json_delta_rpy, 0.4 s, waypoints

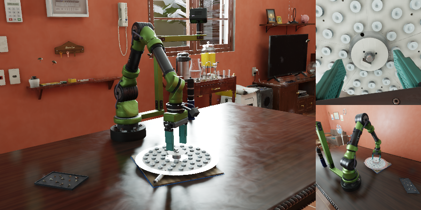R 398 -42 834, 1 0 -100, 30 -95 1, 82. Camera 1256 -786 1228, -77 60 -21, 62 79 -3

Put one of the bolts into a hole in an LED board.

{"arm": {"position": {"x": -1.4, "y": -10.1, "z": 17.0}, "rotation": {"roll": 0.0, "pitch": 0.1, "yaw": 1.0}}}
